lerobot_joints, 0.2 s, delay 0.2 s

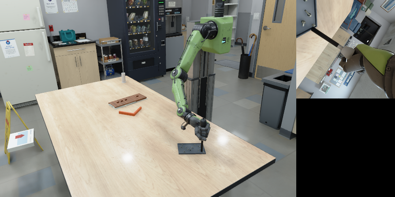R joints 2 40 52 29 -50, 531 -566 141, 73 -68 -8, 68 74 -5, 0, tips 35 62 103, 20 36 70, 6 35 69, -9 32 64. Torso joints 800. Base. Camera 1227 -1265 778, -80 46 -40, 51 86 -4
{"j1.pos": 1.8, "j2.pos": 39.5, "j3.pos": 52.4, "j4.pos": 28.6, "j5.pos": -49.7, "grip.pos": 0, "thumb_x.pos": 35.1, "thumb_y.pos": 62.5, "thumb_z.pos": 103.1, "index_x.pos": 19.7, "index_y.pos": 35.9, "index_z.pos": 70.0, "middle_x.pos": 5.7, "middle_y.pos": 35.3, "middle_z.pos": 69.4, "ring_x.pos": -9.1, "ring_y.pos": 31.8, "ring_z.pos": 64.1, "t1.pos": 799.9, "forward.pos": 0.0, "left.pos": 0.0, "turn_left.pos": 0.0}

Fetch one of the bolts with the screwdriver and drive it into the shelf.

{"j1.pos": 1.3, "j2.pos": 39.9, "j3.pos": 52.8, "j4.pos": 28.5, "j5.pos": -49.0, "grip.pos": 0, "thumb_x.pos": 34.2, "thumb_y.pos": 65.0, "thumb_z.pos": 101.6, "index_x.pos": 20.7, "index_y.pos": 44.0, "index_z.pos": 56.2, "middle_x.pos": 5.3, "middle_y.pos": 45.3, "middle_z.pos": 56.4, "ring_x.pos": -10.0, "ring_y.pos": 43.7, "ring_z.pos": 53.0, "t1.pos": 800.0, "forward.pos": 0.3, "left.pos": 0.0, "turn_left.pos": 0.0}
